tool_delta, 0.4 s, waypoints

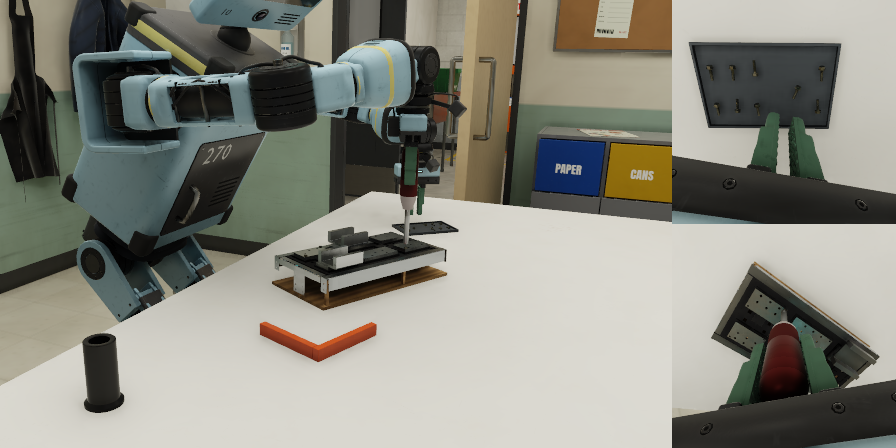R 145 210 1177, 0 100 1, -6 1 -100, 34. L 216 374 1590, 0 100 1, -99 1 -11, 12. Base. Camera 422, 0 25 97, 100 -2 0

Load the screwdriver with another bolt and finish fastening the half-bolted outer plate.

R521475450517506500467 L512508506500500512500
